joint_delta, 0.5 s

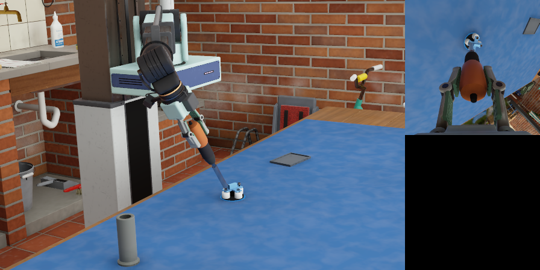R joints 54 89 149 148 25 -106 -51, 532 -501 952, 16 48 -86, -5 87 48, 37. Torso joints 677. Base. Camera 1467 -1854 1379, -55 80 -25, 83 55 -4

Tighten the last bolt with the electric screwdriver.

R444533467468425572540482 B500500500
